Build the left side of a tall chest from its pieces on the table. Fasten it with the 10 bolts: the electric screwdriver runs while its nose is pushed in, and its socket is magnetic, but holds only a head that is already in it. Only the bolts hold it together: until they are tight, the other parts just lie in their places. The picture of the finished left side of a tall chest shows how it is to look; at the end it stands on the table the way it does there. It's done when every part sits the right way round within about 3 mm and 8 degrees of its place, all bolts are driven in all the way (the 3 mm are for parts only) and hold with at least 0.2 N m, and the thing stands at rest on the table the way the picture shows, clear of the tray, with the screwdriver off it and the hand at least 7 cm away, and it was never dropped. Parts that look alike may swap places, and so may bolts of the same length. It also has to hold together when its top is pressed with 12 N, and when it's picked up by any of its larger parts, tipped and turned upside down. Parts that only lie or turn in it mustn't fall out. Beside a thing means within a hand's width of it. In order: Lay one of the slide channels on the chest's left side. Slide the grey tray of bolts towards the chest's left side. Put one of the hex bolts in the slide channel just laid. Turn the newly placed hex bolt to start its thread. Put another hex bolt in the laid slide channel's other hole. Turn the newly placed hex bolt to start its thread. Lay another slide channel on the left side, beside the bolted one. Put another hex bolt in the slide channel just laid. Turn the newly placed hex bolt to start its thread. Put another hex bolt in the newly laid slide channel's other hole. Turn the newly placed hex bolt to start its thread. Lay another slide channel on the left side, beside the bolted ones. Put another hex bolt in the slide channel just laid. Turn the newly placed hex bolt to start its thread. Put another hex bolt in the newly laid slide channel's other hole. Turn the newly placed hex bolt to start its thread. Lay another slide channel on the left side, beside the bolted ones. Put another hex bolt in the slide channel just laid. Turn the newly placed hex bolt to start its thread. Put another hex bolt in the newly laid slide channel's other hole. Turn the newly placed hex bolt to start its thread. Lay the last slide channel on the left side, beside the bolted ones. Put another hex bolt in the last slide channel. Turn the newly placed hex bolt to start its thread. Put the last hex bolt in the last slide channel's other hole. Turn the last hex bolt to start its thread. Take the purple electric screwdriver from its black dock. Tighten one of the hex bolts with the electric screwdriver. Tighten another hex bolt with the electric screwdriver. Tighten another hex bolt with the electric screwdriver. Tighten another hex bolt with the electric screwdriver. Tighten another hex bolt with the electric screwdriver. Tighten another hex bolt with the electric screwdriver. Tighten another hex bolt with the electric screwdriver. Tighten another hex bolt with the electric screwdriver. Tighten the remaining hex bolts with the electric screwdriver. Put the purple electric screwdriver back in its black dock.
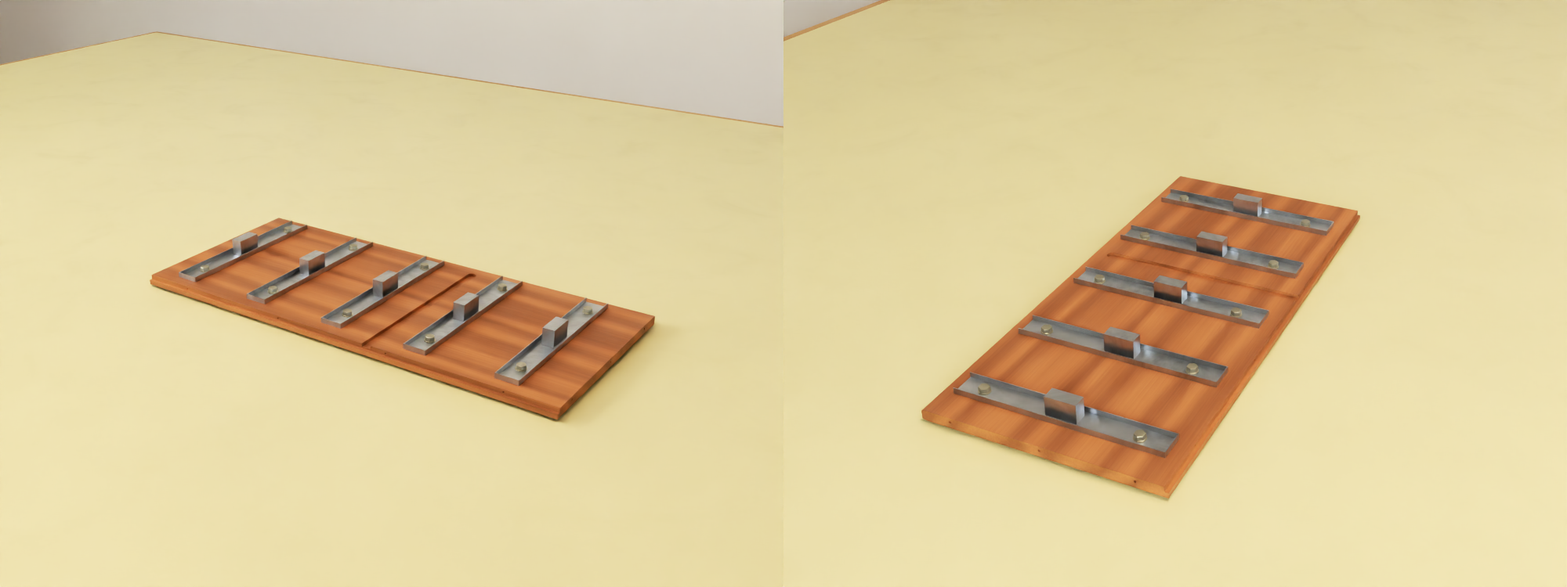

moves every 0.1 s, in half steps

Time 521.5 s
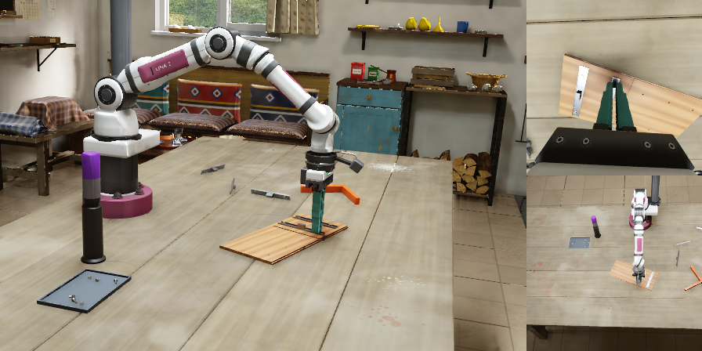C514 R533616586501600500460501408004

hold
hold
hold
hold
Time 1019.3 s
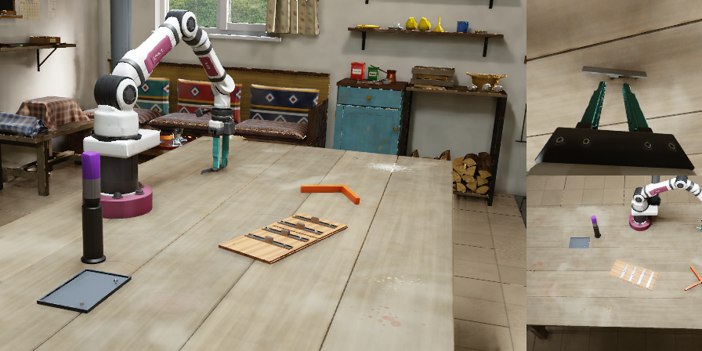C514 R470615725500600501555500583031

R496512502
R494508505
R490504507
R488502508
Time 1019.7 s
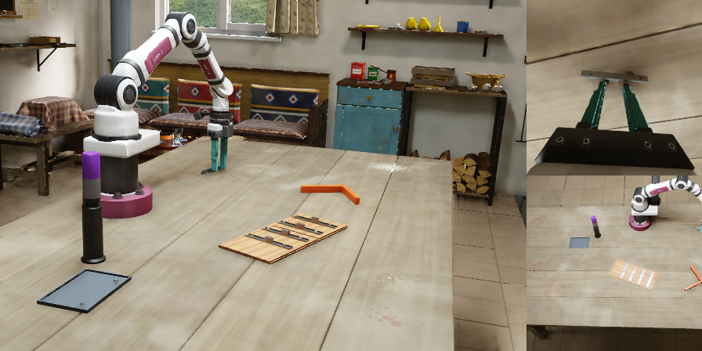C514 R469617725500600500555500583031

R488500508
R490500507
R491500509
R489500510
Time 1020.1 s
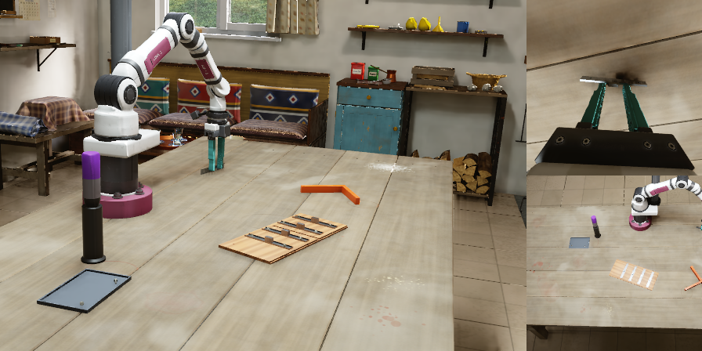C514 R466617727500600501555500583031

R488500508
R488500506
R488500506
R488500508
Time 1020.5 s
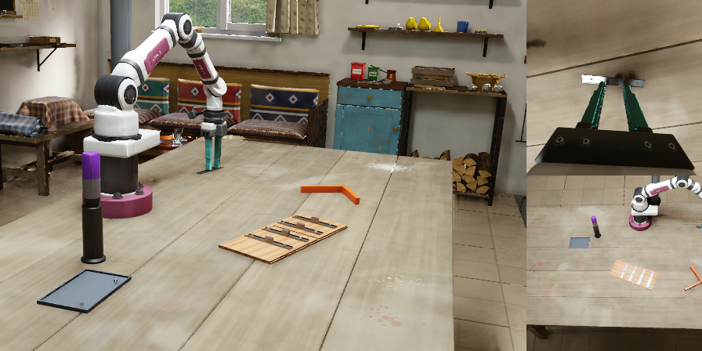C514 R463617729500600501555500583031

R492500506
hold
hold
hold
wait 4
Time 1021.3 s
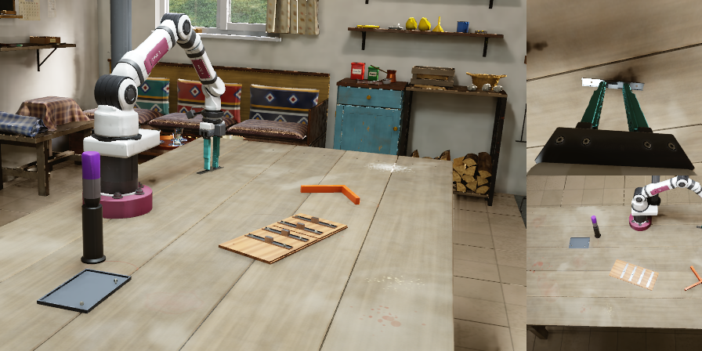C514 R462617730500600501555500583031

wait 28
R500500500500500500495
R496500497
R494502496
R496502497
